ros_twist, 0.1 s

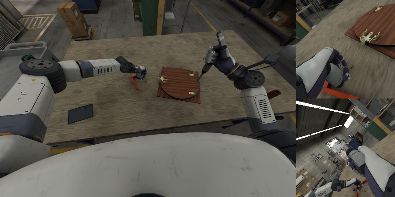R 467 -287 333, 22 97 9, 96 -23 17, 0, tips 68 94 80, 22 35 64, 5 32 59, -11 29 55, -27 35 67. L 617 -37 27, -14 -18 -97, -76 64 -1, 0, tips 18 -38 107, 19 -57 108, 6 -43 74, -10 -40 66, -21 -39 60. Base. Camera 116 -9 602, 49 -6 -87, -13 -99 0

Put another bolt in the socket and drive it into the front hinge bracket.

right_twist: {linear: {x: 0.000, y: 0.000, z: 0.000}, angular: {x: 0.00, y: 0.00, z: 0.00}}
right_gripper: {position: 0.000}
right_thumb: {thumb_x: 0.000, thumb_y: 0.000, thumb_z: 0.000}
right_index: {index_x: 0.000, index_y: 0.000, index_z: 0.000}
right_middle: {middle_x: 0.000, middle_y: 0.000, middle_z: 0.000}
right_ring: {ring_x: 0.000, ring_y: 0.000, ring_z: 0.000}
right_little: {little_x: 0.000, little_y: 0.000, little_z: 0.000}
left_twist: {linear: {x: -0.007, y: -0.058, z: -0.050}, angular: {x: 0.00, y: 0.00, z: -0.17}}
left_gripper: {position: 0.000}
left_thumb: {thumb_x: 0.000, thumb_y: 0.000, thumb_z: 0.000}
left_index: {index_x: 0.000, index_y: 0.000, index_z: 0.000}
left_middle: {middle_x: 0.000, middle_y: 0.000, middle_z: 0.000}
left_ring: {ring_x: 0.000, ring_y: 0.000, ring_z: 0.000}
left_little: {little_x: 0.000, little_y: 0.000, little_z: 0.000}
cmd_vel: {linear: {x: 0.000, y: 0.000}, angular: {z: 0.00}}
